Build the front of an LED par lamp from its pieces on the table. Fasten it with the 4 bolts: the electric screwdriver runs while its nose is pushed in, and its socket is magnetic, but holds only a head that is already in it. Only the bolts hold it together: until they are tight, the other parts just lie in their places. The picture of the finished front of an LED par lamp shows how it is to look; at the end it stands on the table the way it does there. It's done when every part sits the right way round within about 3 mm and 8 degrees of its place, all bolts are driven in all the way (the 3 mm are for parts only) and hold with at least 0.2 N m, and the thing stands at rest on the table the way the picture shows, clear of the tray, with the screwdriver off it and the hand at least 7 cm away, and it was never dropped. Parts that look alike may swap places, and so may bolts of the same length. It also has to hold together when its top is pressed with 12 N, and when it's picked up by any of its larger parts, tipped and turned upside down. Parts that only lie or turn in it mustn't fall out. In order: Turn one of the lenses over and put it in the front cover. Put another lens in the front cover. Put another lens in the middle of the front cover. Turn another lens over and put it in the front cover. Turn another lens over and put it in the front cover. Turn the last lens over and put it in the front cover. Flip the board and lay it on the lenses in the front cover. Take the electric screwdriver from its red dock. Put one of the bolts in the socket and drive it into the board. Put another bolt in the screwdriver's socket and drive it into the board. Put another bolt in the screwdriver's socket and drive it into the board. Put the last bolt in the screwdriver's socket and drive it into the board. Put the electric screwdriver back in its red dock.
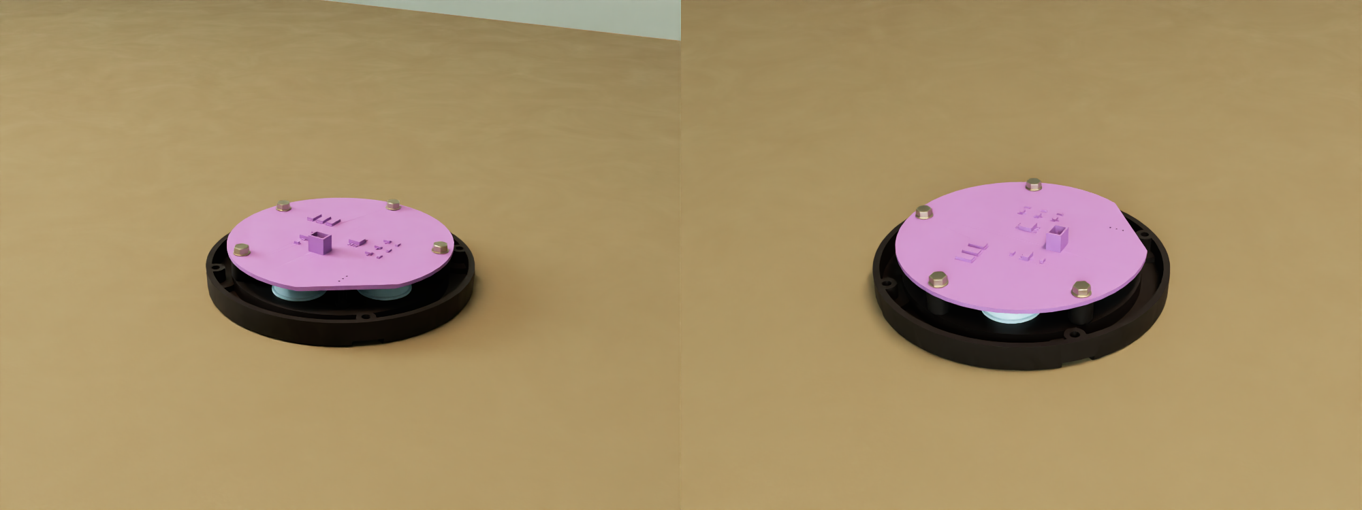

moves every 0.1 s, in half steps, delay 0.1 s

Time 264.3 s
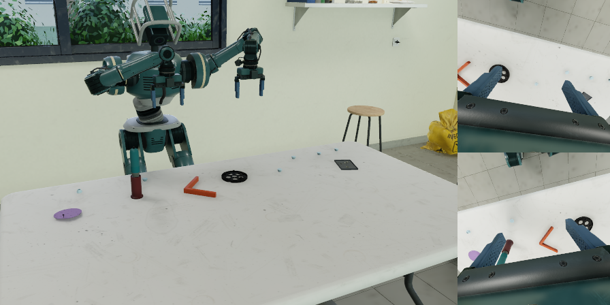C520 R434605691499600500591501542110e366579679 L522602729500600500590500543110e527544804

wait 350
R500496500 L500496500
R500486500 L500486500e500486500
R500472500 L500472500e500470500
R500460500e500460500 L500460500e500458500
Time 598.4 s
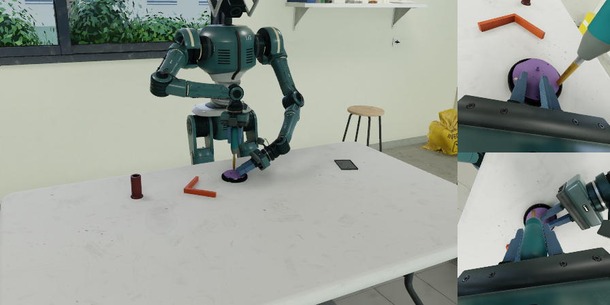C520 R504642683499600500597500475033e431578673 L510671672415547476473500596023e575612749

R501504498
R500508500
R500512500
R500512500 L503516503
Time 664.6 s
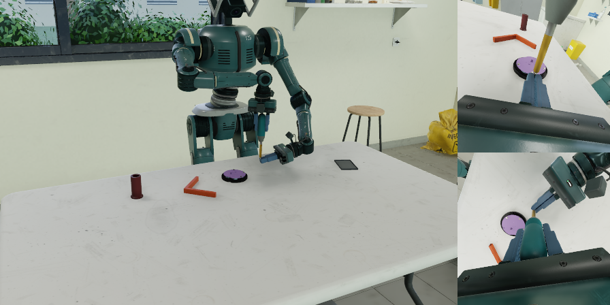C520 R532627680500600500597500474033e458572670 L534661681406524474473498596002e586614762

R500502500500520500500
R500500500500532500500 L500498500
R500500500500536500500
R500500500500538500500
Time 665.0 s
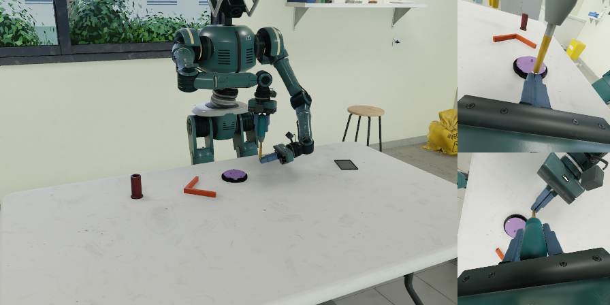C520 R532628680500600500591500458033e458573670 L534662681407525474473498596002e586614762

R500500500500536500500
R500500500500536500500
R500500500500536500500
R500500500500536500500
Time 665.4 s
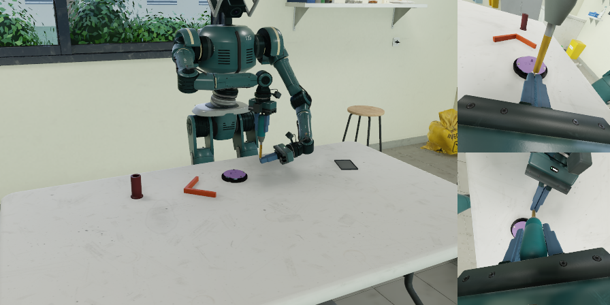C520 R532628680500600501576501435033e458574671 L534662681407525474473498596002e586614762

R500500500498538499500
R500500500498536499500
R500500500500536500500
R500500500500538500500
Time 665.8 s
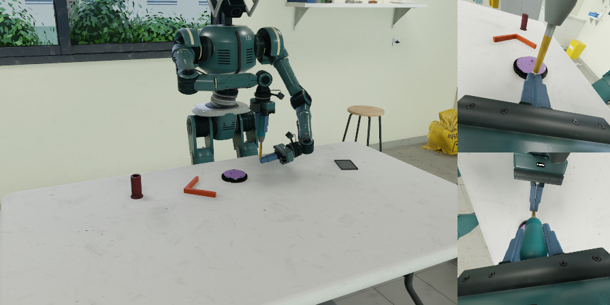C520 R532628681500600501555500417033e458575671 L534662681407525474473498596002e586614762

R500500500500536500500
R500500500500536500500
R500500500500536500500
R500500500498536499500
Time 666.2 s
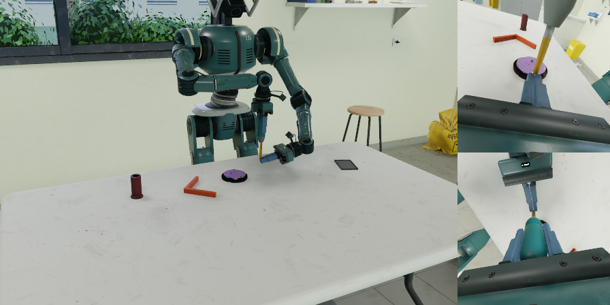C520 R532628681500600501530501405033e458576672 L534661681406524474473498596001e586614762

R500500500498536499500
R500500500500532500500
R500500500500518500500
hold
